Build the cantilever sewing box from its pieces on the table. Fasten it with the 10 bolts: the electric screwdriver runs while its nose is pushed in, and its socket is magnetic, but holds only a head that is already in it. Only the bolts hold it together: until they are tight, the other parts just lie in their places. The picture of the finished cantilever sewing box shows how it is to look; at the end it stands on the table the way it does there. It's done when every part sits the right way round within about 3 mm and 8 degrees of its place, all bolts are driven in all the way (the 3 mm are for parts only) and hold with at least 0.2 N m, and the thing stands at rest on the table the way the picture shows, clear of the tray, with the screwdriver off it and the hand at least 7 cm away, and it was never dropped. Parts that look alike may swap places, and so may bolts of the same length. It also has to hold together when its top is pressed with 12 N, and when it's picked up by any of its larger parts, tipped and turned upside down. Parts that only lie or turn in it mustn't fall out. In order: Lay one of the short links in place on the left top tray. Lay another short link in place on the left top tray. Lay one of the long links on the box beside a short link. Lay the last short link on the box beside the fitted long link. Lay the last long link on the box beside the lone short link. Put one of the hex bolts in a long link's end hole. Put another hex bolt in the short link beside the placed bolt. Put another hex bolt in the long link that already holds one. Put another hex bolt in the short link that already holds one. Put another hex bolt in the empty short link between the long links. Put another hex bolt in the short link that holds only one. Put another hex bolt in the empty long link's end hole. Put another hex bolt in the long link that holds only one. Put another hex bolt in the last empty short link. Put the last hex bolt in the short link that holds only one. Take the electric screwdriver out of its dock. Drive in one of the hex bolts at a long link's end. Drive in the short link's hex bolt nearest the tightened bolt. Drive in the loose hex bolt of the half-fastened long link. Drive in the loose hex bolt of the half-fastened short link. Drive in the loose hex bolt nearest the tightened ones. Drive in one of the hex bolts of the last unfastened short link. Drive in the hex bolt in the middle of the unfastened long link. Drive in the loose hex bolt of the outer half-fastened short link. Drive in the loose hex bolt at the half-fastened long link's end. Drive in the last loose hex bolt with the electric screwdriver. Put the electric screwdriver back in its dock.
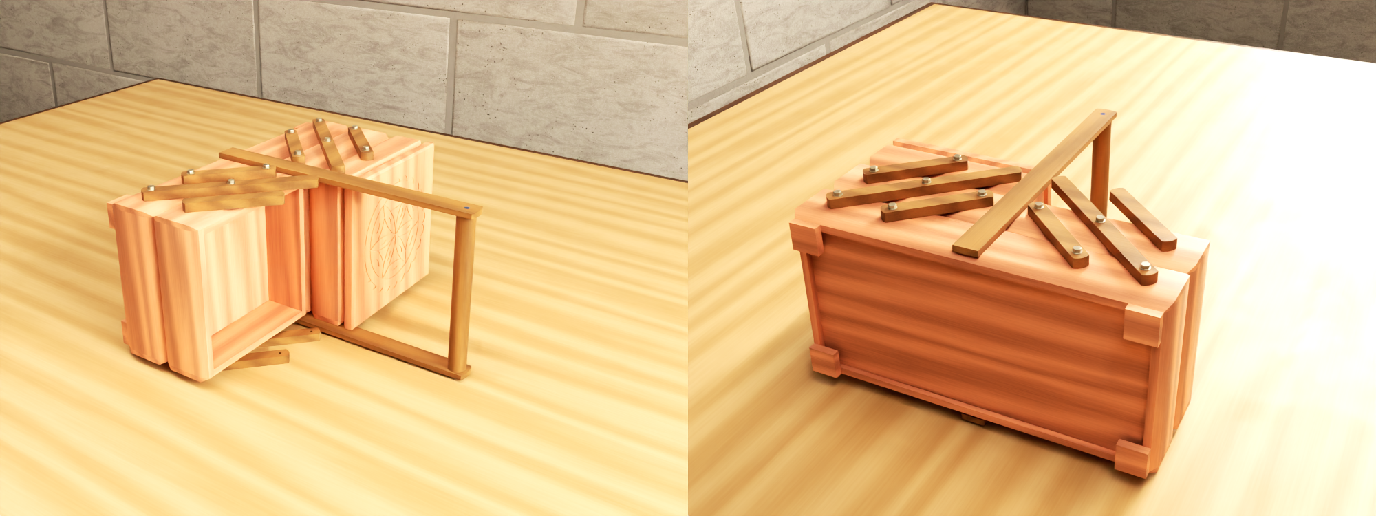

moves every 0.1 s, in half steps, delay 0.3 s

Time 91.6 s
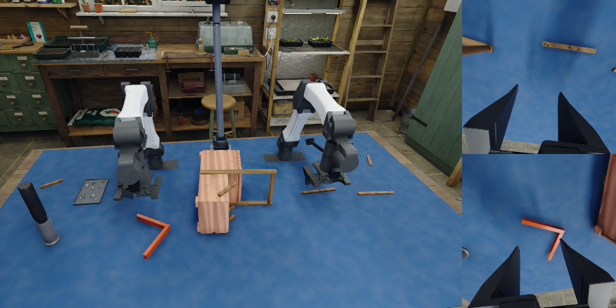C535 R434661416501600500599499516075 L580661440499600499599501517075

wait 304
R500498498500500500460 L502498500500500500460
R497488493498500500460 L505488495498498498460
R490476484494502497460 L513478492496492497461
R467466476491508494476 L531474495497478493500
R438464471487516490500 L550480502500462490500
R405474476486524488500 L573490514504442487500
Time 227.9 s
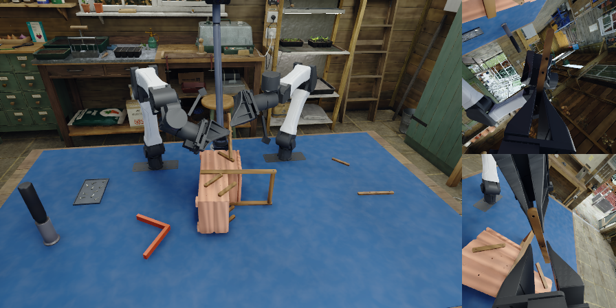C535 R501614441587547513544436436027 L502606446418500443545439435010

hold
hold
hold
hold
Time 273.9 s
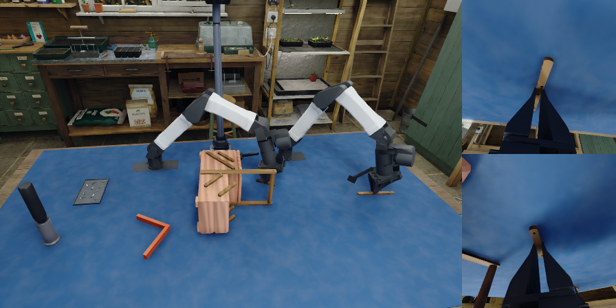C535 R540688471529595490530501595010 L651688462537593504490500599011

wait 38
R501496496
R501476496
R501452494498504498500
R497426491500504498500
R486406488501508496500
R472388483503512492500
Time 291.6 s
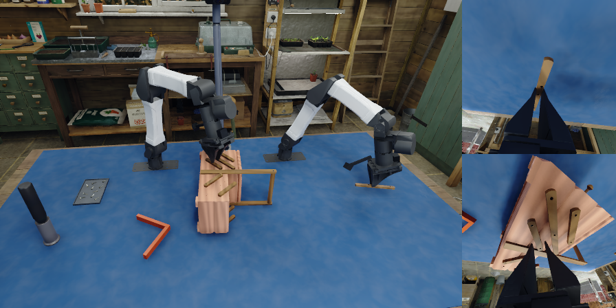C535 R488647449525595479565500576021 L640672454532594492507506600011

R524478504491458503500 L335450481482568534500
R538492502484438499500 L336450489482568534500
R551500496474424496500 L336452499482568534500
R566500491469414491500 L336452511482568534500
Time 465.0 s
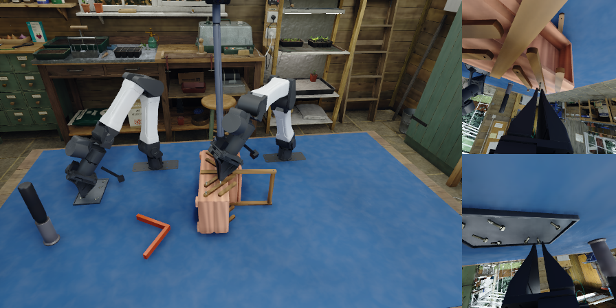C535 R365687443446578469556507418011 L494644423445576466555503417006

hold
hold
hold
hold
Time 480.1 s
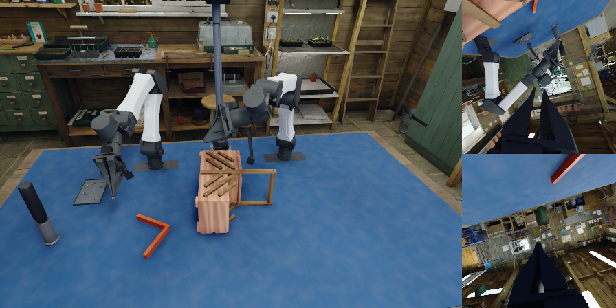C535 R419649401524536410597499525001 L482611430405530507478448417015

R648400539441420513500 L499500484
R643402552441422513500
R637406563439422512500
R630410574438424510500
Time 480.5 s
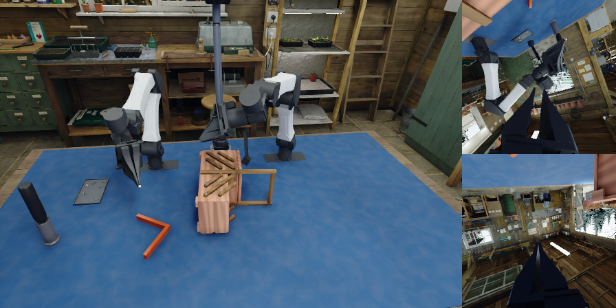C535 R440638401555519419581513558001 L480611429404529506478445420015

R616418580440428508500
R602426582442434507500
R585436577448444506500
R566446568455454503500
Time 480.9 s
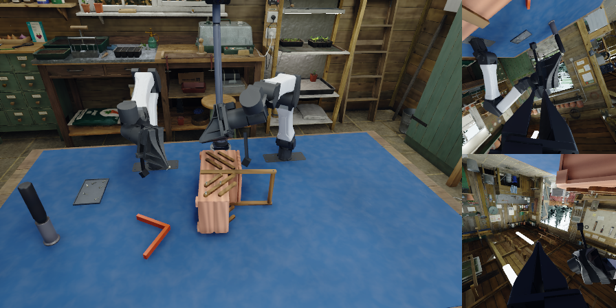C535 R460626409581505441554533577001 L480611428404528506479444420015

R546460552465464502500
R529476535473476502500
R517488521482484501500
hold
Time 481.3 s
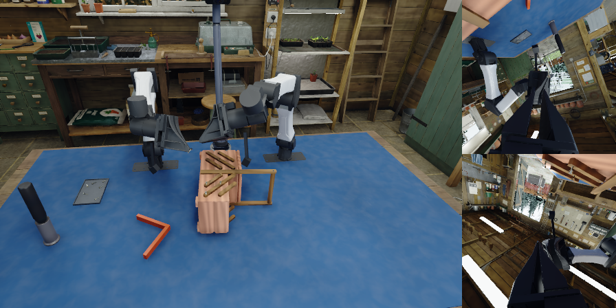C535 R473619418593497464532550580001 L480611427404528506479444420015

hold
hold
hold
hold
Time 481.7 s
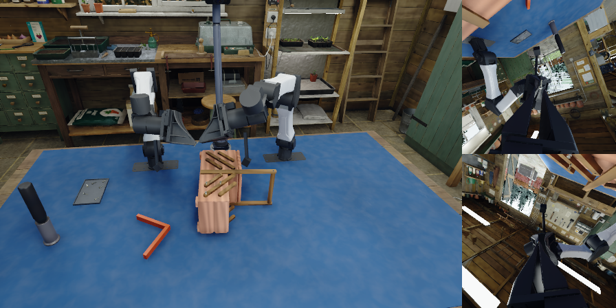C535 R478616423597494476522559578001 L480611427404528506479444420015

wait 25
L496498499
L488500498
L482502497
L481504495
L483502495
L487500494
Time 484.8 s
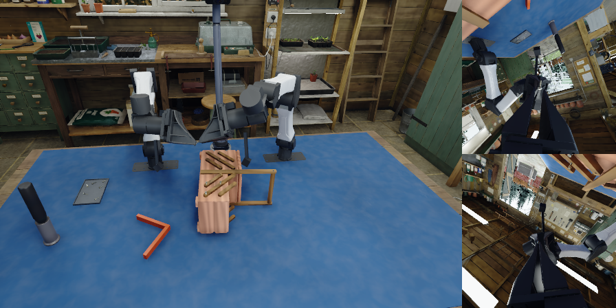C535 R478615423597494477522560577001 L480611428404528506478444420015

L491500492
hold
L497500493500498500485
hold
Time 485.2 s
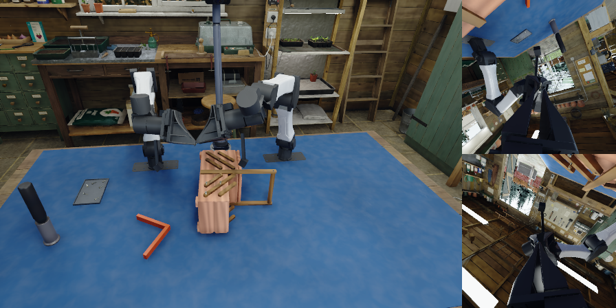C535 R478615423597494477522560577001 L477612428404528507478444420015

hold
hold
hold
hold
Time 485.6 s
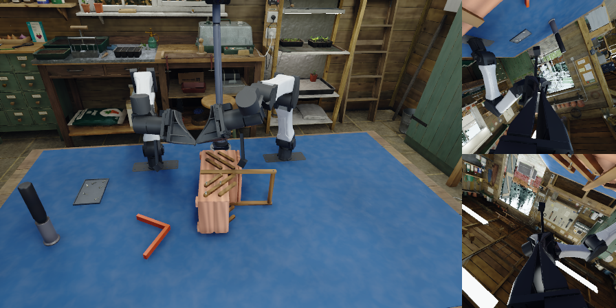C535 R478615423597494477522560577001 L477611428404528507478444420006

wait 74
R501500504498498500514
R501500504498498500508
hold
hold
R502496502
hold
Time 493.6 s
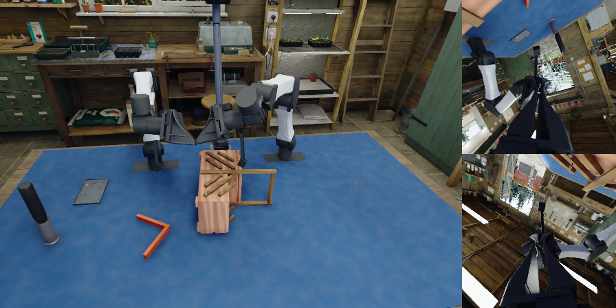C535 R478616423597494477522560577015 L477611428404528507478444420006

hold
R499498504
R497498504
R489500506
R479504507 L503504494500498498500
R464506508 L517512493507494493500
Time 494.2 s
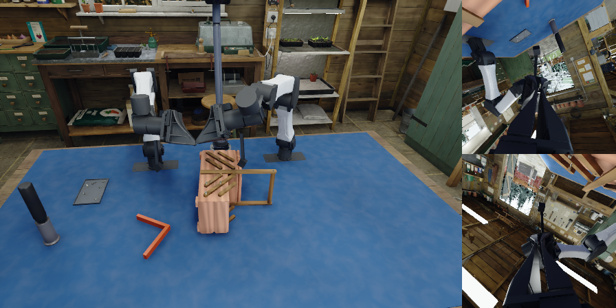C535 R478616423597494477522560577009 L477611428404528507478444420006

R459510505500500498506 L532524493516488487500
R458516495511508498500 L536546502531480475500
R461524479523520496497 L539568509544470465500
R455536464538532492500 L540586517554462454500
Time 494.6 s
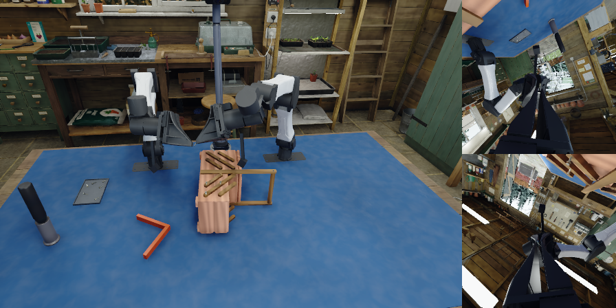C535 R475617423597494476523560576009 L477611427404528506478444420006

R445552452550544490500 L549598522561454447500
R431568442563556488500 L556600528562450441500
R419578438569564485500 L567602533561448439500
R409586440574570484500 L571600536557450438500
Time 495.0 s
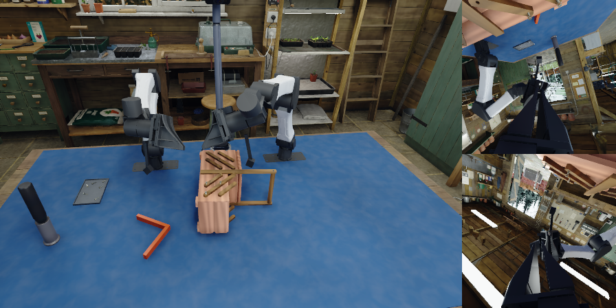C535 R468619421595494469529556578011 L481616427407537502481457412006

R401594447574574482500 L571594538550454445500
R394596454574576482500 L556578528535464457500
R391598462572578480500 L541560519521474471500
R385594471570578479500 L527540509
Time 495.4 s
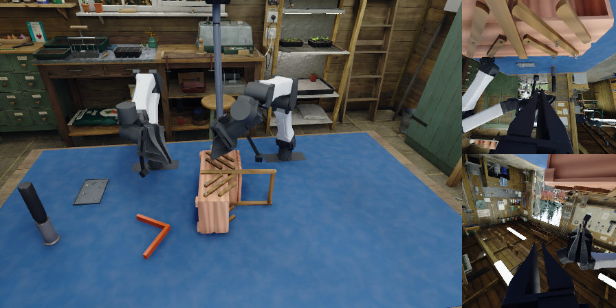C535 R457629412582502442555529578011 L488630431421561497495487401006

R384592481566580479500 L514524502
R380590492564582478500 L503516496
R380586504562582478500 L495510495
R378584512560584478500 L493508495
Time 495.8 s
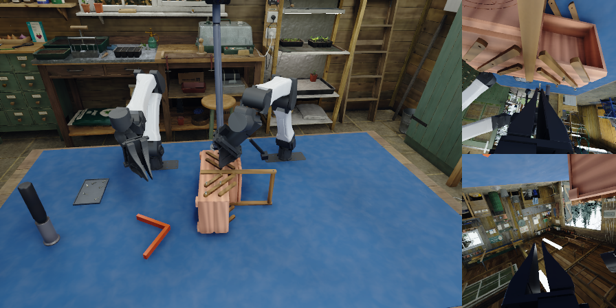C535 R442640406558517420581501559011 L494640435432573497505501400006

R381582523559586477500 L490504496
R381578531557588477500
R384572540554590479500
R385568548552590480500
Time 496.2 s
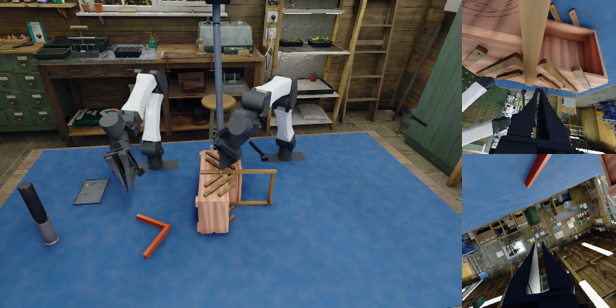C535 R425650405529535411595481524011 L494642435432574496506501400006

R385564558550592482500
R386562566547594484500
R390558577547594485500
R395554584544596489500 L501496496
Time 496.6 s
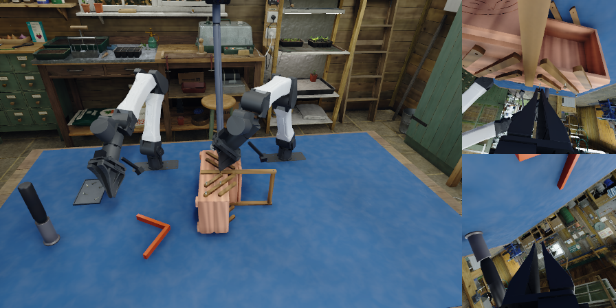C535 R409659409499554416594471480011 L493643435432573496506500400006

R398552592544596493500
R400548601543596497500
R403546610542596501500
R406542614541596507500
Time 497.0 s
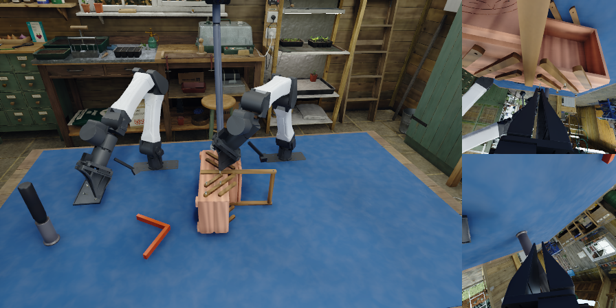C535 R395665416474568432577472443011 L493643435432573496506500400006

R411540619540594513500
R418536616538588516500
R427532608535578520500
R439536587527562521500
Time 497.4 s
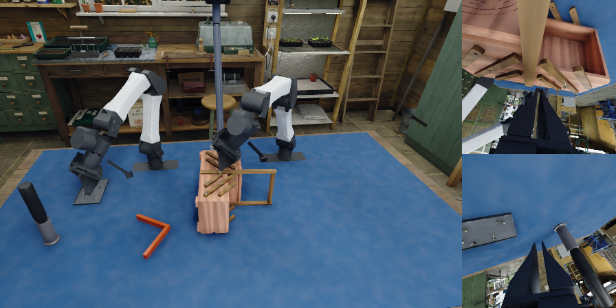C535 R380672430450580467540487409011 L493643435432573496506500400006

R451538563519544517500
R465536543512526514500
R476530524
R482522509501506508500
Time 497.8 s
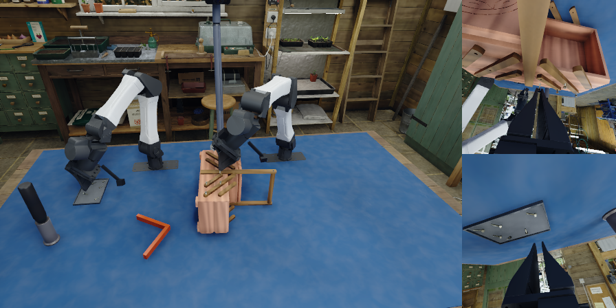C535 R371678443440580497509503400011 L493643435432573496506500400006

R484518501
R486512498
R486508498
hold
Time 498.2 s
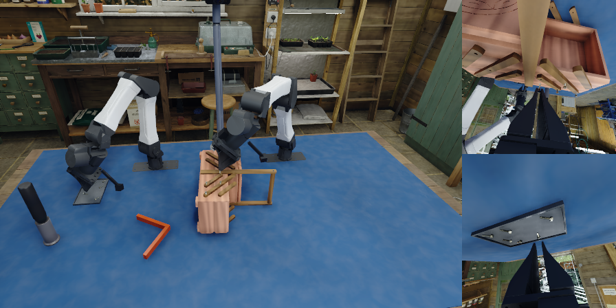C535 R368684449437577509498510401011 L493643435432573496506500400006

hold
hold
hold
hold
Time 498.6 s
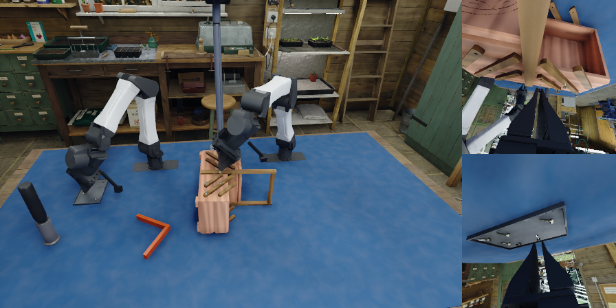C535 R367685449436577509498509400011 L493643435432573496506500400006

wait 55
R496502501
R495510503 L503498494
R495516505 L505502493
R495520505 L505504493
R496518501 L503504494
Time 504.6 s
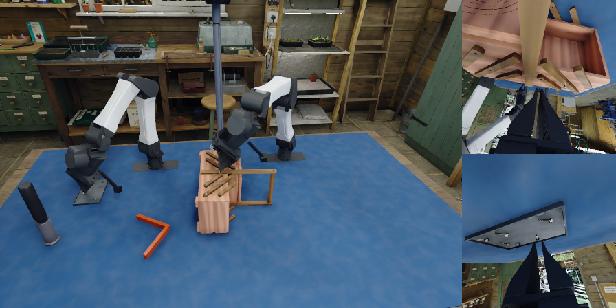C535 R366685449436576508497509400011 L493643435432573496506500400006

R494512497 L501504494
R494508497 L499502494
L499502494
L499504494
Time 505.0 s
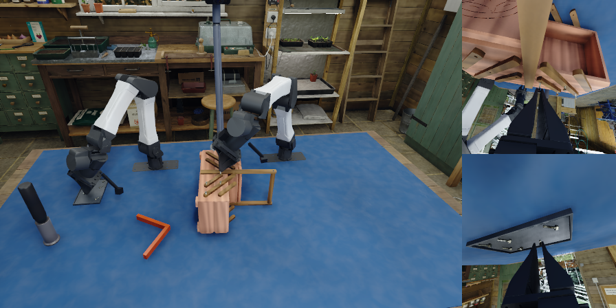C535 R366688450436577509497510400011 L494644435433574496507501400006

L499504494
R496504499500500500489 L499506496
hold
hold
